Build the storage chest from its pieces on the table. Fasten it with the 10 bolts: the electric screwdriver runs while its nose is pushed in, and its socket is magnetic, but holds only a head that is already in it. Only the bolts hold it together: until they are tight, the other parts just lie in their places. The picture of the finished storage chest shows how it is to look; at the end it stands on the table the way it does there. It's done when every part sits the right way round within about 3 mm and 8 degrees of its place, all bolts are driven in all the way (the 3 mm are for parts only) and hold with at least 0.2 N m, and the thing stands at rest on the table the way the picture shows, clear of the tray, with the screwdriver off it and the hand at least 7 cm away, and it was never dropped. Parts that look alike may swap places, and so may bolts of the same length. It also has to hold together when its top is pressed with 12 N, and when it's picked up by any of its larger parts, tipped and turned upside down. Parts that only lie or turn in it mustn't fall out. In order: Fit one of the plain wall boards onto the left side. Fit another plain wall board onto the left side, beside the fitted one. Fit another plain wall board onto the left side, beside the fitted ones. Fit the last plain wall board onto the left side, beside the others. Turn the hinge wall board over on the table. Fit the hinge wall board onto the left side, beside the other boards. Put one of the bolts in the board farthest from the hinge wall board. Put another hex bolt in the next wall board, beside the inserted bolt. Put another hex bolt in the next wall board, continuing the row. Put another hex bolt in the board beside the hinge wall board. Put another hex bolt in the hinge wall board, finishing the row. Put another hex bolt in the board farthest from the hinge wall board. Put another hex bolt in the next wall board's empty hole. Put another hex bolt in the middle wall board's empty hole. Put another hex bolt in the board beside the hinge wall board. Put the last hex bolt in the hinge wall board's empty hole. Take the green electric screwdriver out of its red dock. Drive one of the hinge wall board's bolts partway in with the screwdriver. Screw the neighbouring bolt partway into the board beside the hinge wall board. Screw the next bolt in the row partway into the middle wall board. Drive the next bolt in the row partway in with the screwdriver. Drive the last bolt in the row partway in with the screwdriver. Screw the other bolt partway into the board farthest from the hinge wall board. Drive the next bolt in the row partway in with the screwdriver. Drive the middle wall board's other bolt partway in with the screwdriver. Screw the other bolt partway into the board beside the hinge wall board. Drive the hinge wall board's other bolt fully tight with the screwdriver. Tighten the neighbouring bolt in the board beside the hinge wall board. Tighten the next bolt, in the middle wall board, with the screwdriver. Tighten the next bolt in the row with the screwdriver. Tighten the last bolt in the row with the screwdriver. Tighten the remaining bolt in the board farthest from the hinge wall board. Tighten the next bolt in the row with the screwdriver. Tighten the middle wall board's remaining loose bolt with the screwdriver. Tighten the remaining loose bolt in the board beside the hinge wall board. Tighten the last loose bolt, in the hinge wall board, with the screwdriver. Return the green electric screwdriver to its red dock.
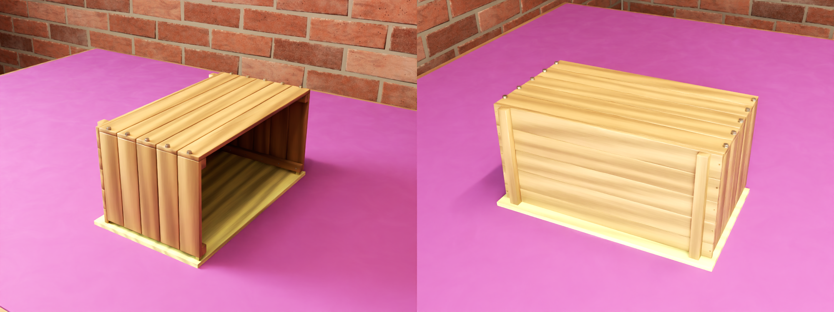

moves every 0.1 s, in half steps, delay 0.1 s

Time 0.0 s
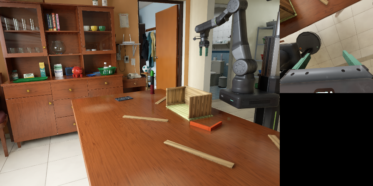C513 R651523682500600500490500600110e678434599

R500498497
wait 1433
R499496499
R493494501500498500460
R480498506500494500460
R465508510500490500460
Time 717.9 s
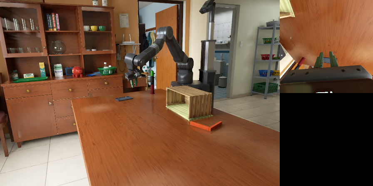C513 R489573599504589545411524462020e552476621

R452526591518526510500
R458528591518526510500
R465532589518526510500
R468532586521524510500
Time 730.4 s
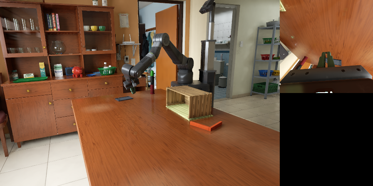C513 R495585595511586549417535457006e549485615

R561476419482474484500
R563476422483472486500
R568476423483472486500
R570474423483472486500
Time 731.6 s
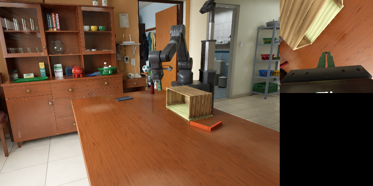C513 R542569550516596524473528408006e579473606

R595476453486470486500
R593478454484470484500
R593478457484470484500
R597478462486470486500
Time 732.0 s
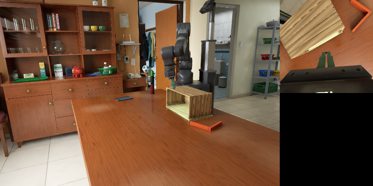C513 R563565540522596518498519402006e588470605

R599478466486470486500
R599476471484470484500
R593480477486472486500
R588490480487474487500
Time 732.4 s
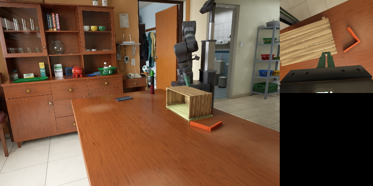C513 R585560533528595513522507403006e598467606

R571510486489480489500
R551528491491486492500
R527540499497492494500
R508544500
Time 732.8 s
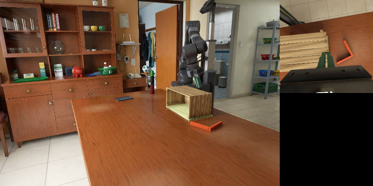C513 R597566530533594512534500406006e602469603

R501534501
R500520503
R500508503
hold
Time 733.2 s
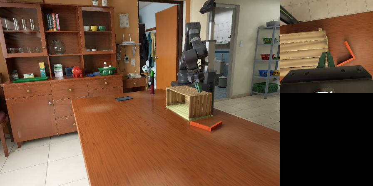C513 R597571530533594512534500406006e602471602

hold
hold
R500498503
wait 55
R500504503
R500508503
R501508501
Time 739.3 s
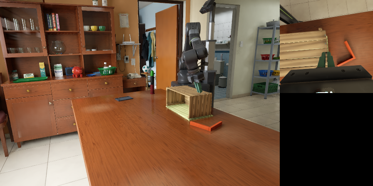C513 R597572530533594512534500406006e602471601

R501506501
R500504503
hold
R500500503
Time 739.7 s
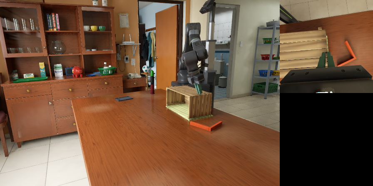C513 R597573530533594512534500406006e602472601

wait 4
R499500501
hold
R500500503
R500500503
hold
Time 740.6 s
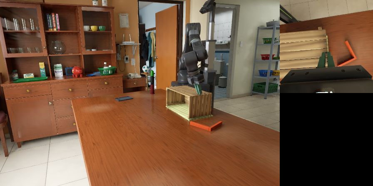C513 R597574530533594512534500406006e602472601

hold
hold
hold
hold
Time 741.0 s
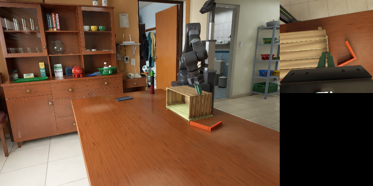C513 R597574530533594512534500406006e602472601

hold
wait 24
R500502503
R500504503499500501515
R499502501500500500514
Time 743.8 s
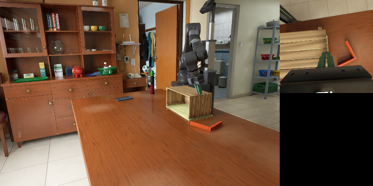C513 R597574530533594512534500406006e602472601

hold
hold
hold
hold
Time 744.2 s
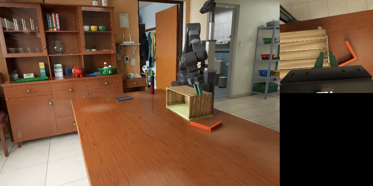C513 R597574530533594512534500406020e602472601

hold
hold
hold
hold
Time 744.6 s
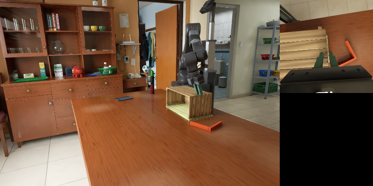C513 R597574530533594512534500406020e602472601

hold
hold
hold
hold
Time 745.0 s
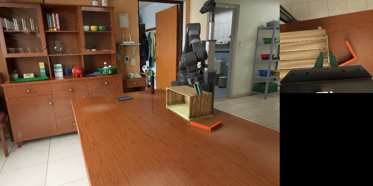C513 R597574530533594512534500406020e602472601

hold
hold
hold
hold
